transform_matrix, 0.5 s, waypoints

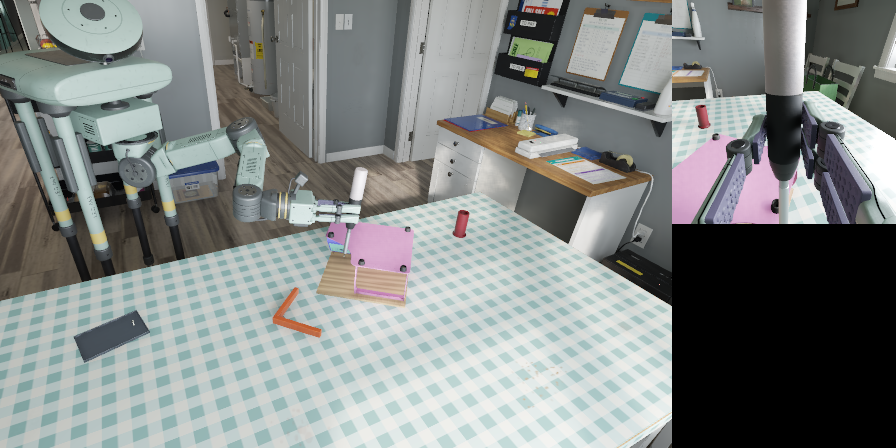R 963 77 289, 77 63 -10, 63 -77 6, 30. Base. Camera 1407 -671 777, -46 72 -52, 83 56 3
matrix: 0.039 0.634 0.772 0.963 0.104 -0.771 0.628 0.077 0.994 0.056 -0.096 0.289; gripper: 0.030
base: 0.000 0.000 0.000

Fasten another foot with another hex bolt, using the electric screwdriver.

matrix: -0.027 0.606 0.795 0.985 -0.026 -0.795 0.606 0.095 0.999 -0.005 0.037 0.290; gripper: 0.000
